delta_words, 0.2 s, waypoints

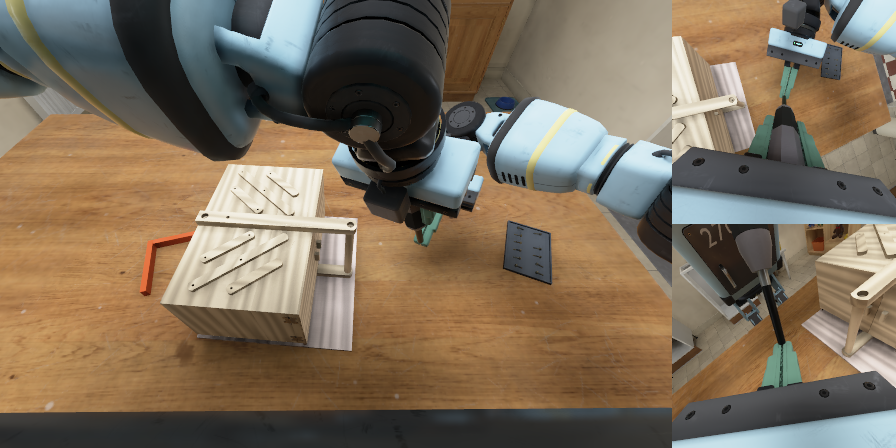R 146 384 277, -40 49 -77, -84 13 52, 1. L 90 249 222, 33 90 30, 84 -14 -52, 29. Base. Camera 549, 0 78 62, 100 0 0

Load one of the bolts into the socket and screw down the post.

R left 1 up 2 tipaway 0 close 1 L down 2 away 1 tipaway 0 close 29 B500500500
